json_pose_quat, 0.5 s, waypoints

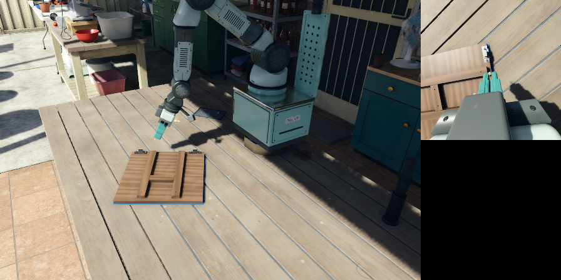R 428 -150 90, 39 -20 -90, -51 -86 -3, 6. Camera 830 963 729, -43 -75 -49, -87 50 0
{"arm": {"position": [0.428, -0.150, 0.090], "rotation": [0.047, 0.938, -0.262, 0.221], "gripper": 0.006}}

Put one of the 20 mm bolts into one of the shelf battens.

{"arm": {"position": [0.451, -0.124, 0.058], "rotation": [0.064, 0.935, -0.249, 0.243], "gripper": 0.000}}
